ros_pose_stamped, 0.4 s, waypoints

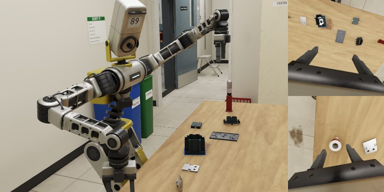R 303 -531 85, -1 0 -100, 89 45 -1, 64. L 481 241 449, 1 0 -100, 0 100 0, 110. Base. Camera 789 -1313 667, -42 87 -25, 90 42 -6
right_pose: {position: {x: 0.3026, y: -0.5312, z: 0.0853}, orientation: {x: -0.526, y: -0.850, z: 0.004, w: 0.003}}
right_gripper: {position: 0.0638}
left_pose: {position: {x: 0.4808, y: 0.2413, z: 0.4486}, orientation: {x: -0.001, y: 1.000, z: 0.000, w: 0.003}}
left_gripper: {position: 0.1100}
base: {forward: 0.0000, left: 0.0000, turn_left: 0.000}

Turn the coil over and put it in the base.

right_pose: {position: {x: 0.3006, y: -0.5400, z: 0.0568}, orientation: {x: -0.530, y: -0.848, z: 0.001, w: 0.000}}
left_pose: {position: {x: 0.4806, y: 0.2415, z: 0.4480}, orientation: {x: -0.001, y: 1.000, z: 0.000, w: 0.003}}
